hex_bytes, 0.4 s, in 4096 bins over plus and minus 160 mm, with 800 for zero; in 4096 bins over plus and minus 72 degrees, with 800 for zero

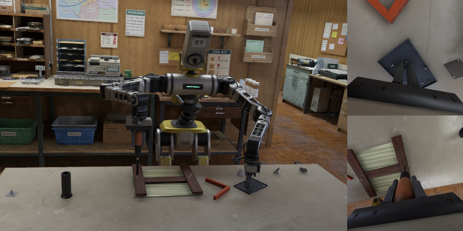R -127 547 1399, 1 100 0, -99 1 -17, 35. L 408 740 1431, 0 100 0, 15 0 99, 10. Base. Camera 1515, 2 28 96, 100 -6 0

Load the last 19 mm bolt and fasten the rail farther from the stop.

800800830800800800C6A800800800800800800E8B800800800
